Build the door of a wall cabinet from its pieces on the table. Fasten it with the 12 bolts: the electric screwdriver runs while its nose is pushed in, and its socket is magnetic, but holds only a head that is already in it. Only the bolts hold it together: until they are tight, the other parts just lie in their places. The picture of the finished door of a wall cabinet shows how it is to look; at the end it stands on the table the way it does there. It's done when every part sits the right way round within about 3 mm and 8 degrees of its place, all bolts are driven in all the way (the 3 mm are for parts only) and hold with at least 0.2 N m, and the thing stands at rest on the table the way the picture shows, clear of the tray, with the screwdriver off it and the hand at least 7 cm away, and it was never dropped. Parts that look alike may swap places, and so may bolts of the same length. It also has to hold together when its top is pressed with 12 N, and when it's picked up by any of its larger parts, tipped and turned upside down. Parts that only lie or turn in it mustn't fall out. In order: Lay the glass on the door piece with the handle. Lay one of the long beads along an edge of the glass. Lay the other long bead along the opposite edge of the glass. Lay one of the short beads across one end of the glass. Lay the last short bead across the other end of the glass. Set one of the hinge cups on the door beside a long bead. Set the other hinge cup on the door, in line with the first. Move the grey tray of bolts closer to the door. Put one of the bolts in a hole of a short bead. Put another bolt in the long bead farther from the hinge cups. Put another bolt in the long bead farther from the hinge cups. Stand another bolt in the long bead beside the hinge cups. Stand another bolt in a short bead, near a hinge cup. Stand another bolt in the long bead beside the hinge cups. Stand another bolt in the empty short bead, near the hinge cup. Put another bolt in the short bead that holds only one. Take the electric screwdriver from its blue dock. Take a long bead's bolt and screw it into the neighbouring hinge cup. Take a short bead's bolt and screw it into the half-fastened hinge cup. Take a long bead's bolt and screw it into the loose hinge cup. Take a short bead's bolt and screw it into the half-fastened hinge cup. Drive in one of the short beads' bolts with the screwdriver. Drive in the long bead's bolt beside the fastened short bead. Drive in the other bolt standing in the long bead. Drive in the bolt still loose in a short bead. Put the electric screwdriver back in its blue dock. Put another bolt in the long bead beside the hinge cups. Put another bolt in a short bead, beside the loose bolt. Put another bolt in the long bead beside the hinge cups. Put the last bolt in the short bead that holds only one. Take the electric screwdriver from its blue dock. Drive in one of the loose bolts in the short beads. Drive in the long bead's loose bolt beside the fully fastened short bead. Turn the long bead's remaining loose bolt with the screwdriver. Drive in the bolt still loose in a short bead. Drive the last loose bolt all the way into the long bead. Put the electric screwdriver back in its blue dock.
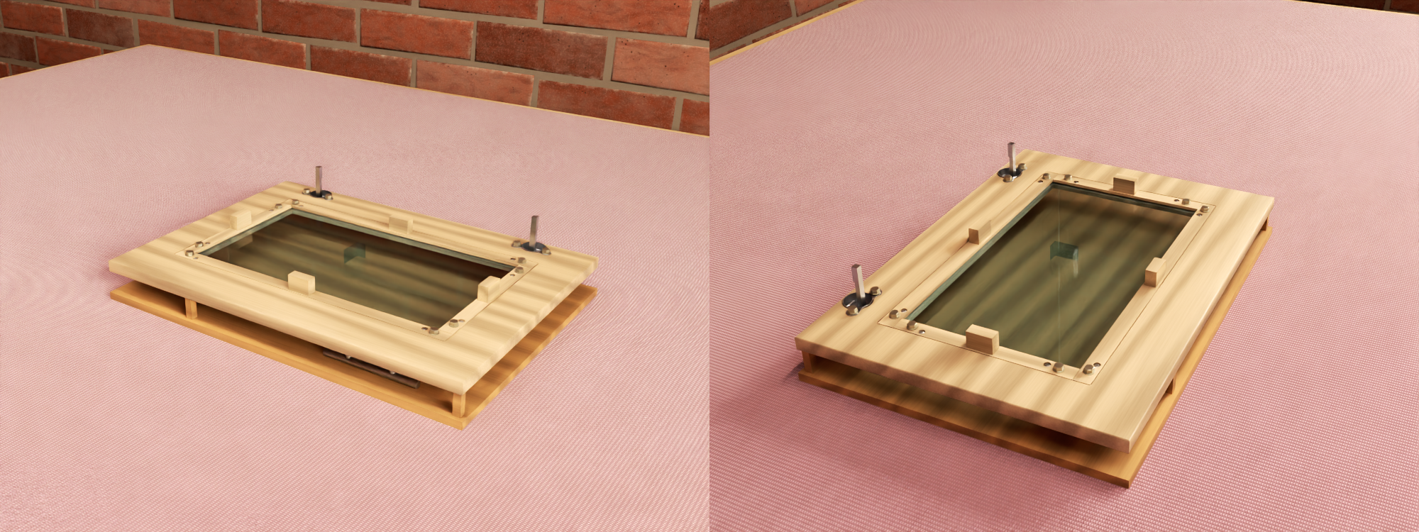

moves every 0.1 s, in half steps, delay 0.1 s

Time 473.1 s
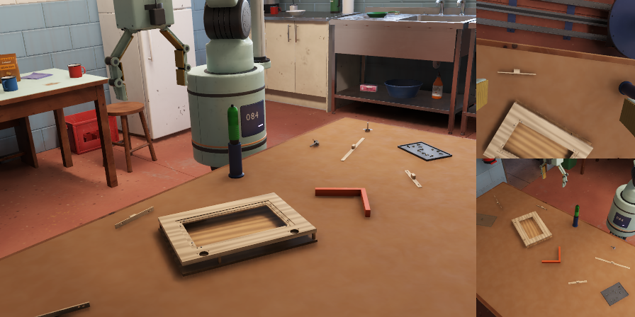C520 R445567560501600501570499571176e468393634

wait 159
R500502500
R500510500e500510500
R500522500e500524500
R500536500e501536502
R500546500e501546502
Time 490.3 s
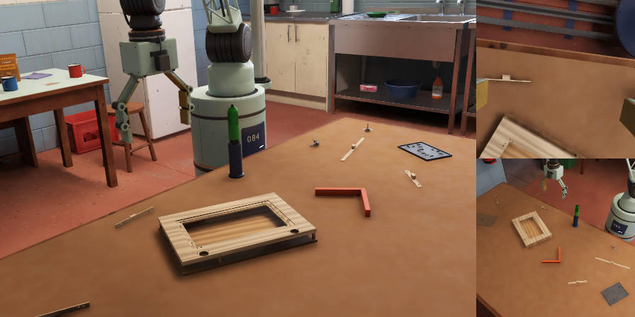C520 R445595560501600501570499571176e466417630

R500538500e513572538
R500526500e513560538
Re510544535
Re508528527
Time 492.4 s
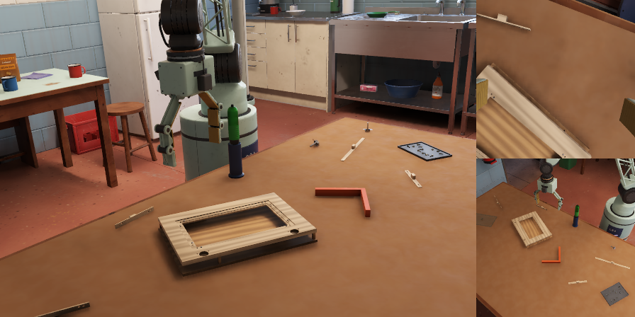C520 R471604545500600501552499586176e477430622

B490467577
B488466579
B486466582
B483466583
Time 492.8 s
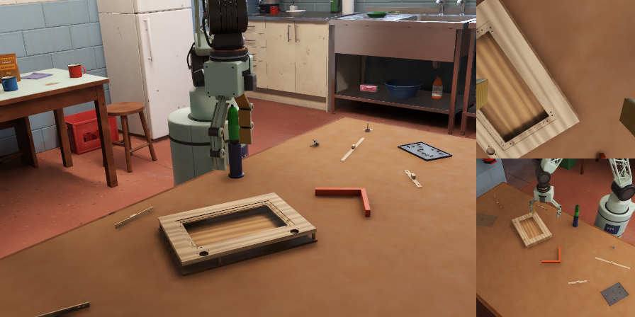C520 R501604537499600501528499596176e487430612

B481468582
B480470580
B480472577
B479475573
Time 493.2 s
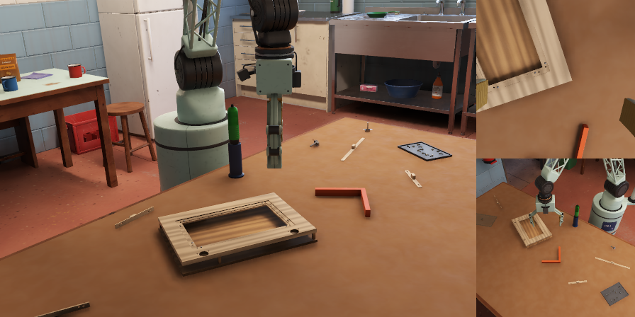C520 R525604539499600501503499600176e494430609

B479479569
B481482564
B483485557
B484488549
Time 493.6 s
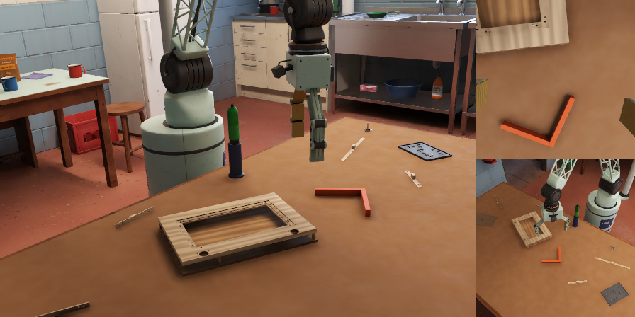C520 R543604547499600501483499599176e498430610

B486490541
B489492533
B492495525
B495497516
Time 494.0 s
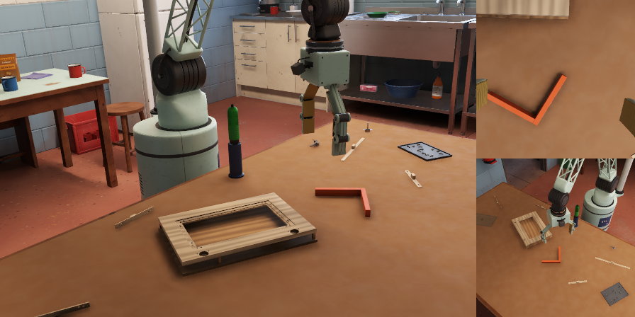C520 R552604555499600501472499596176e500430611

hold
hold
hold
hold
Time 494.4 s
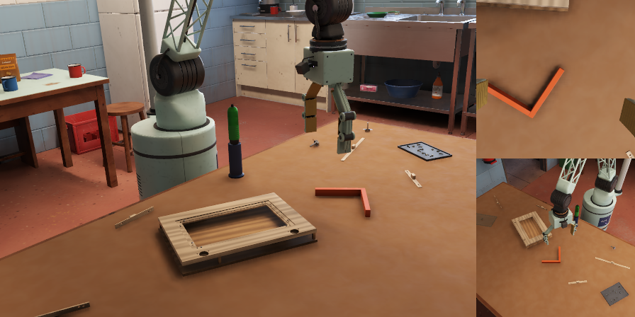C520 R554604556499600501470499595176e500430611

hold
hold
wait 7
R500492500
R500484500500500500460
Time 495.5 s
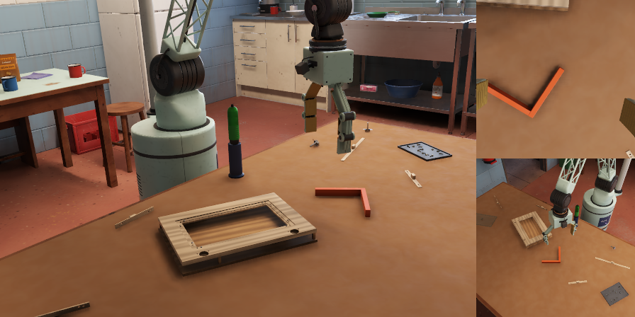C520 R554604556499600501470498595176e500430611

R495476489500502500460
R486474475500504500460
R471480452500506500460
R456492436500508500460
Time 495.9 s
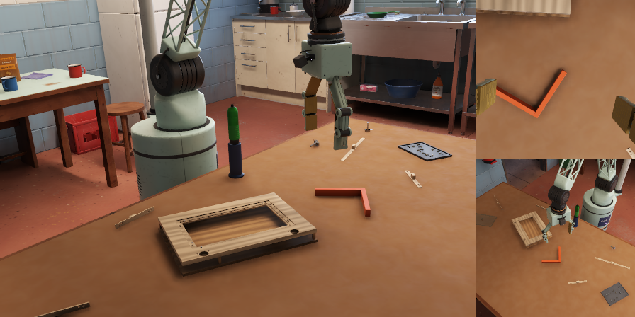C520 R551598551500600501473499596145e495429611

R449502425500508500460
R450502421500508500460
R452504420499510502460
R452506420497510503460
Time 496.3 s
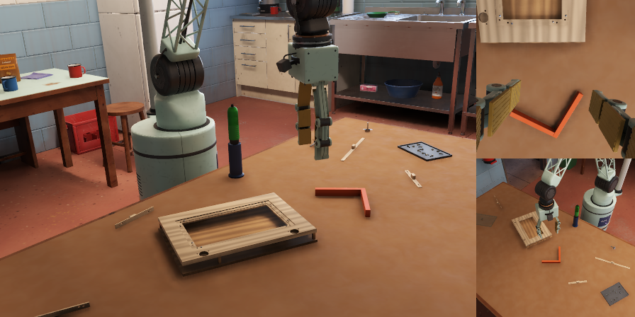C520 R540599534501600503479497598087e491431602

R452510420497510503460
R451510418496510501460
R452510420496510501474
R450502421497508503500
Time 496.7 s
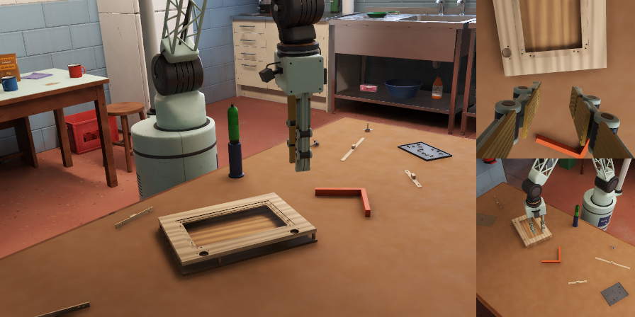C520 R531601519501600503486497599037e488434594

R449502419497508503500
R447506418497510503500
R445504420496510501500
R448504421496510501500
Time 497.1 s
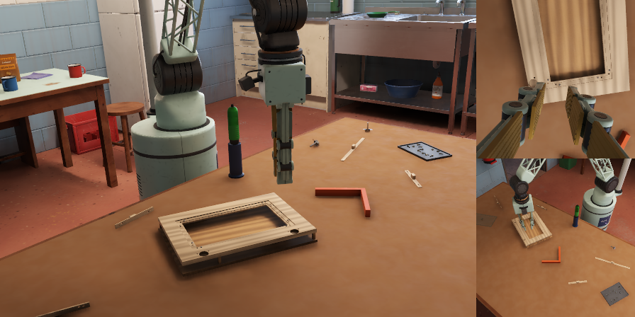C520 R518601500501600503493497600032e482440581

R450504421496510501500
R451508418497510503500
R452508420497510503500
R452506422496508501500
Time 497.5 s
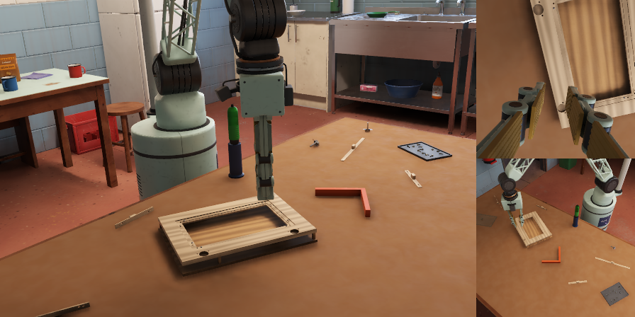C520 R507602483501600503501497600032e477446570

R452504420496508501500
R451504418496510501500
R451506418496510501500
R450508421496510501500
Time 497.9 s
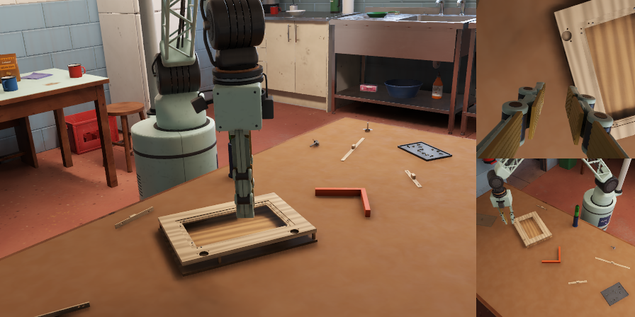C520 R498603468501600503507497600032e473452562

R449510419497510503500
R450510415497510503500
R450510415496510501500
R451508418496510501500
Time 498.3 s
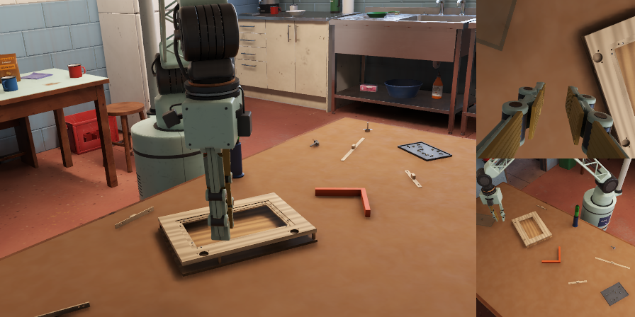C520 R487604450500600503514497599032e468461551

R448506423496508501500
R447506424496508501500
R446506422496510501500
R450506421496510501500
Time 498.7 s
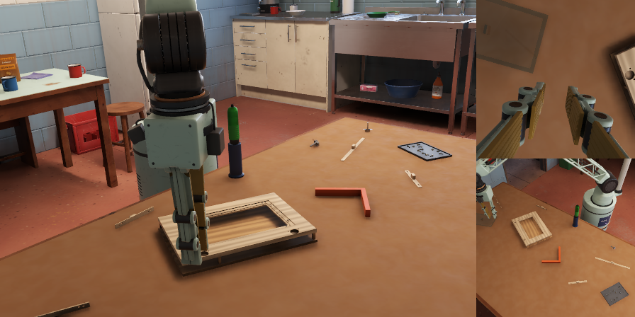C520 R475605433500600503521497598032e462473540

R449506419496510501500
R449504419496510501500
R451506418496510501500
R453508418496510501500
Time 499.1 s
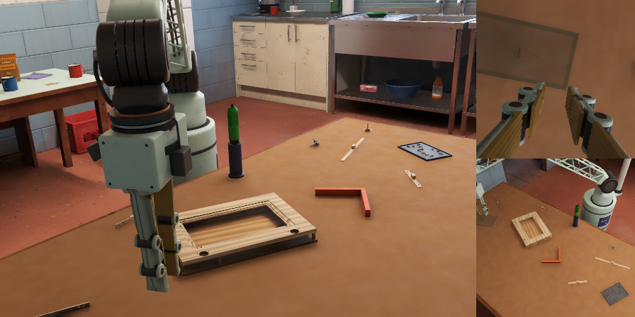C520 R463606414500600503529497596032e455492526

R458510427496508501500
R464514440496506499500
R478514461496504499500
R490514480
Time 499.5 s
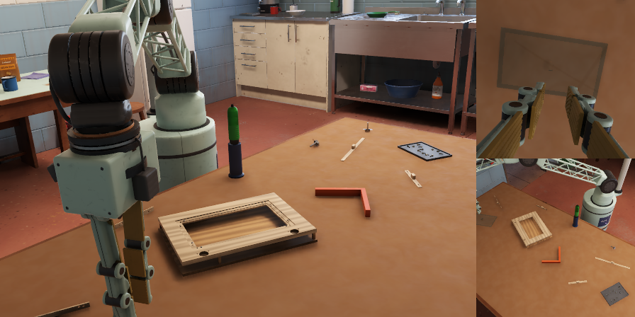C520 R455608402501600503534497594032e451507518

R498508492
hold
hold
hold
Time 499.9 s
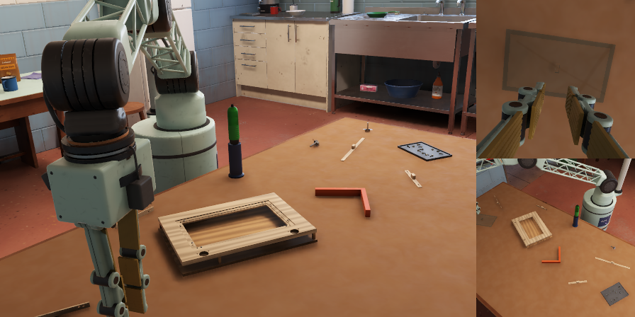C520 R455609400501600502534498594032e450510517

hold
hold
hold
hold
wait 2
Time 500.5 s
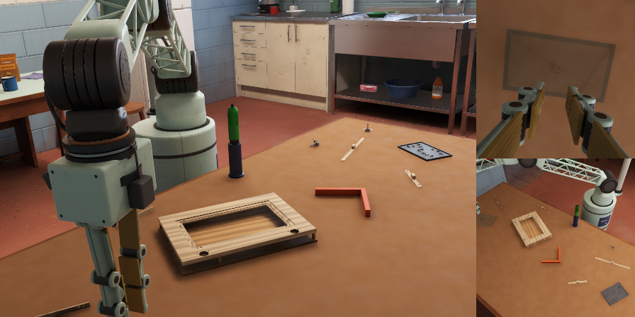C520 R455609400501600501534499594032e450510517

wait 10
R498506501500500500490
R495516504
R489532505
R485546504
R483558505500502500500
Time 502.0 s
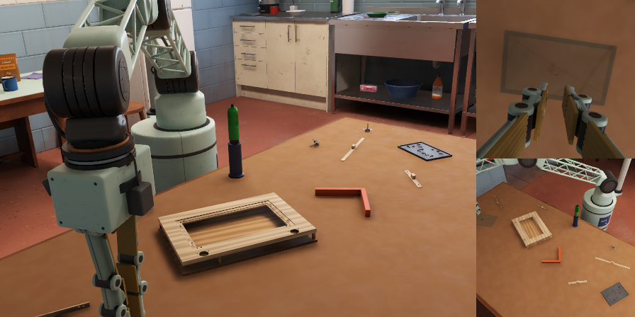C520 R453613401501600501534499594022e450510517

R484562503
R484560503
R487556504
R491546505
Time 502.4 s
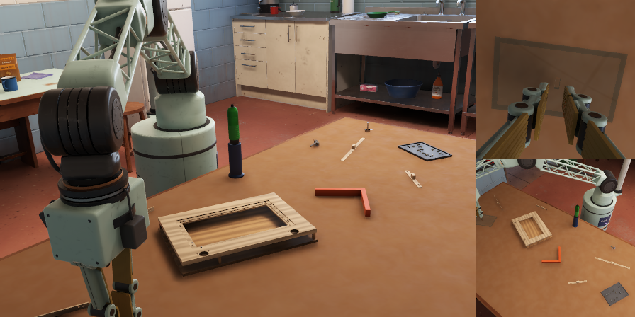C520 R450626402501600502535498594022e447513516

R495534504
R499522502
R499516502
R500508500
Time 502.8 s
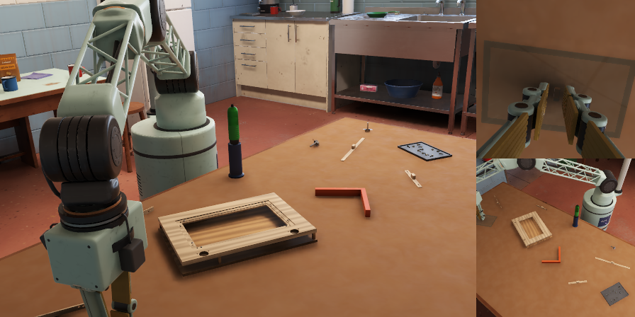C520 R448634402501600502535498594022e447515515

hold
R500500500
R500500500500500500478
hold
hold
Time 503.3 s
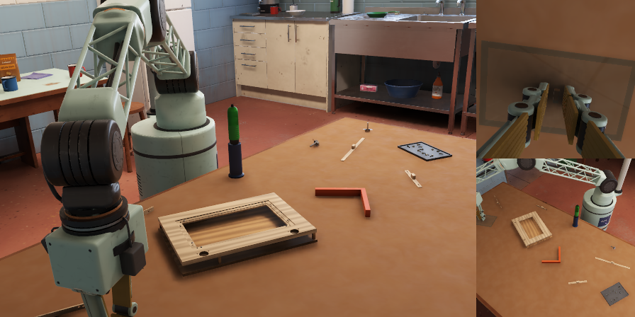C520 R448635403501600501535498594022e447515515

hold
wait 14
R500498500
R500492500
R499482502
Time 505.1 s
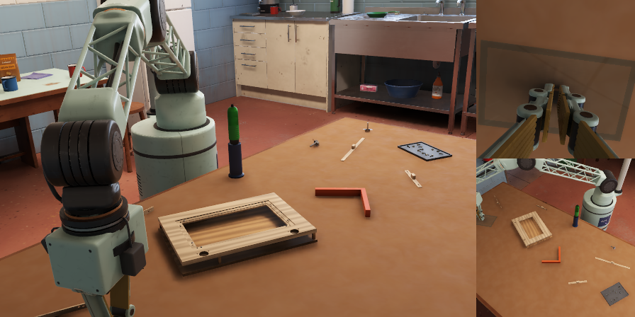C520 R448635403501600501535498594007e447515515

R503466512500502500500
R511456522500504500500
R523454543501510502500
R531460564502516501500
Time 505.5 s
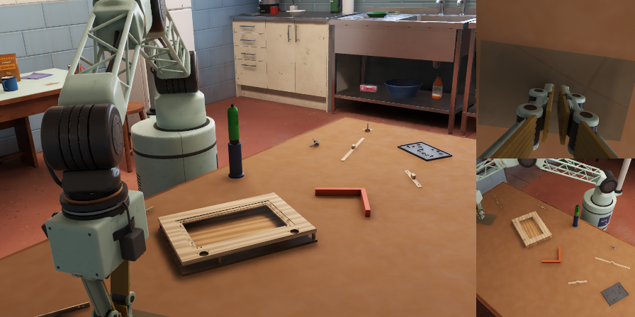C520 R449629405501600501536499593007e447509517

R538464579502518501500
R537468585502520499500
R538474587504520499500
R537480585506520498500
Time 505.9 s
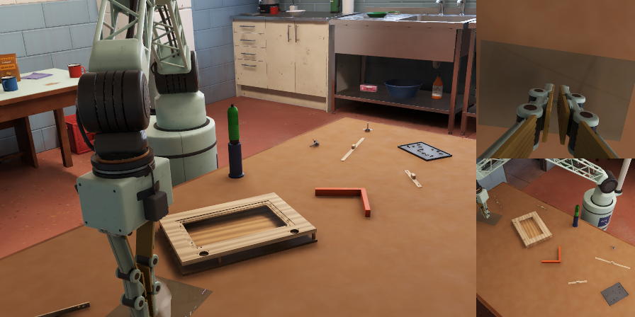C520 R457622420500600499548501588007e452487529

R539484584506520500500
R537482585506520500500
R535480584504520499500
R535484584504520499500
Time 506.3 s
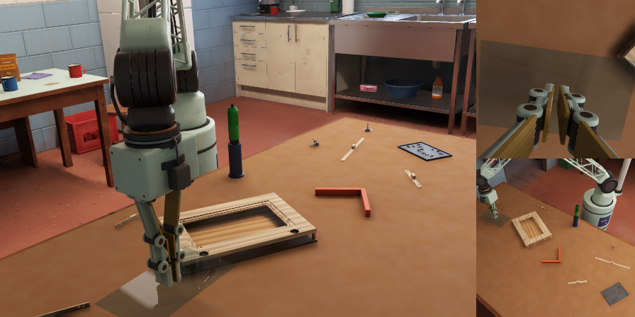C520 R465618438500600499561500579007e456472540

R537486583506520498500
R539488584506520500500
R539490584504520501500
R539494582504520499500
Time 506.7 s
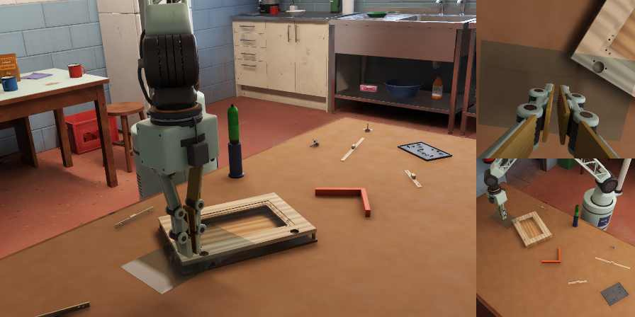C520 R473615456500600500573500569007e461460551

R536496581504520499500
R534498582504520499500
R537500583504520499500
R537500585504520499500
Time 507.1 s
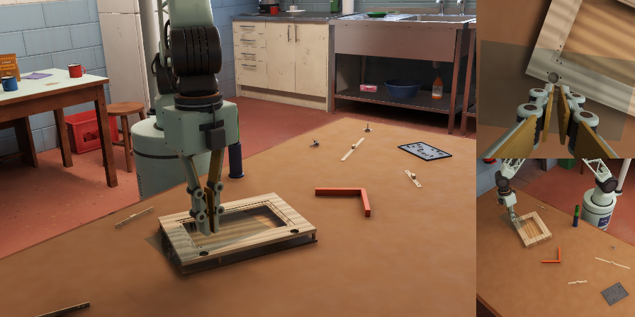C520 R481615474500600499582500557007e465451562

R537502585504520499500
R537506583504520499500
R531512570504518499500
R525516557506514498500
